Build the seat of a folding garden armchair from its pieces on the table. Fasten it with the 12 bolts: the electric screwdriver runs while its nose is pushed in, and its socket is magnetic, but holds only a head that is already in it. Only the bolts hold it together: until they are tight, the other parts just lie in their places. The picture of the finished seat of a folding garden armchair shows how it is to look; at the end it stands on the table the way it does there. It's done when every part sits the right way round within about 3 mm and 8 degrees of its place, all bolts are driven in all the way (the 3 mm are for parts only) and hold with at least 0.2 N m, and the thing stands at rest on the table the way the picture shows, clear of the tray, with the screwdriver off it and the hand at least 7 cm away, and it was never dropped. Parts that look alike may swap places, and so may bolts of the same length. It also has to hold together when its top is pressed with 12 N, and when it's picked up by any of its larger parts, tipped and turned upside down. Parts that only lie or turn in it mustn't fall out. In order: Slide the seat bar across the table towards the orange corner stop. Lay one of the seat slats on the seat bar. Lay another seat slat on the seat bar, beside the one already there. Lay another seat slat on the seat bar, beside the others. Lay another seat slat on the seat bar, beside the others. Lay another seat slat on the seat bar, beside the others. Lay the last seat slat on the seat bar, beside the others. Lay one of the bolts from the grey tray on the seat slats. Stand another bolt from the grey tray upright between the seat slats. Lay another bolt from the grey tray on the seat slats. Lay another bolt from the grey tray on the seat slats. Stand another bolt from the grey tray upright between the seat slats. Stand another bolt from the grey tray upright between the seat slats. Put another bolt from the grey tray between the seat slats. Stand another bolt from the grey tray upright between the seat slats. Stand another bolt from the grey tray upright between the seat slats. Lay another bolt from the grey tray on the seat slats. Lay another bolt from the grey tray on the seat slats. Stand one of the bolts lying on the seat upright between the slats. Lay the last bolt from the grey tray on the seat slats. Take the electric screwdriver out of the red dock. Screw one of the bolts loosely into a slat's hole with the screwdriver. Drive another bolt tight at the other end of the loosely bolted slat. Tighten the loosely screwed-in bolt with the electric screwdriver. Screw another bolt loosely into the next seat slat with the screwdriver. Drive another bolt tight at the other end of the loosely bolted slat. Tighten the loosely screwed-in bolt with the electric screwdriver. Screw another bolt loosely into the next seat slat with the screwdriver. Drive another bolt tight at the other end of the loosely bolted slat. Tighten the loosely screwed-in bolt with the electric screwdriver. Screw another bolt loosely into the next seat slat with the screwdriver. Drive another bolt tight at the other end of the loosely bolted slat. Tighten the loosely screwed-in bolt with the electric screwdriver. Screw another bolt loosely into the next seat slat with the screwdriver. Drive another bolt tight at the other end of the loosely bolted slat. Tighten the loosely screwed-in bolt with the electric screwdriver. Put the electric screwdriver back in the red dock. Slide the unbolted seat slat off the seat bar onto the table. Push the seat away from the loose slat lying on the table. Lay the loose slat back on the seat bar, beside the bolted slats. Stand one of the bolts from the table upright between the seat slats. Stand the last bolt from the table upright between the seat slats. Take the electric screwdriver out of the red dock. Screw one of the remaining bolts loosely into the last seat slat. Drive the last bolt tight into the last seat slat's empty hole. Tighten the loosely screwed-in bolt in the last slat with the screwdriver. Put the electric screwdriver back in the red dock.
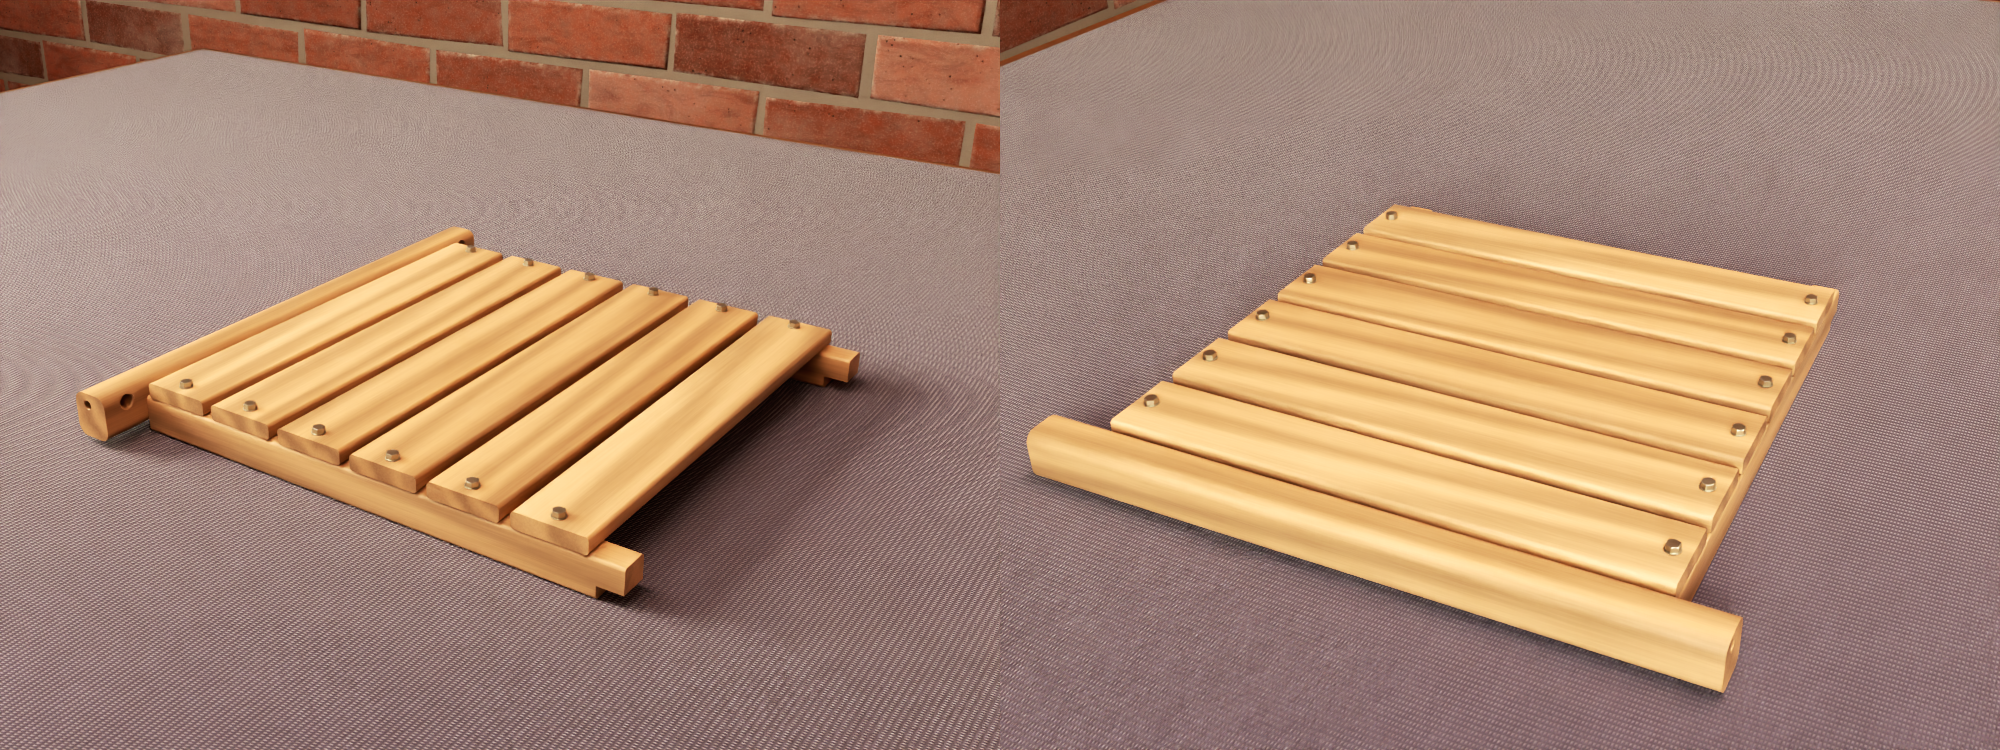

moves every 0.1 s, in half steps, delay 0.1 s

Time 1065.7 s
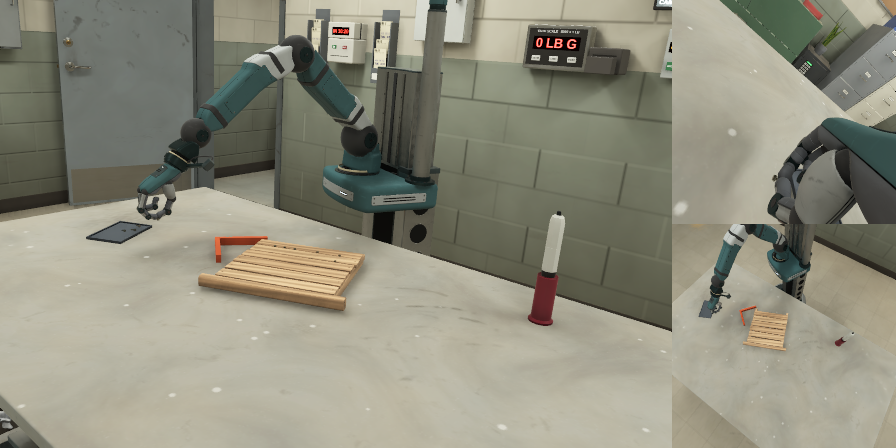C517 R404610596499600499422499437000t517540606i519553608m507544569e481508663

R594498442500484498500
R594500448498484498500
R594500450498484498500
R592498452500484498500
